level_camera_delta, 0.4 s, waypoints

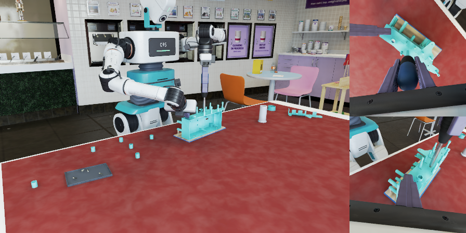R 55 342 1125, 23 52 82, 96 -1 -26, 0. L 140 232 1180, 1 100 -1, 6 1 100, 35. Base. Camera 462, 0 30 95, 100 1 0

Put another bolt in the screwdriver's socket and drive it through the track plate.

R500498500499500501500 L500494499500500500490 B500500500
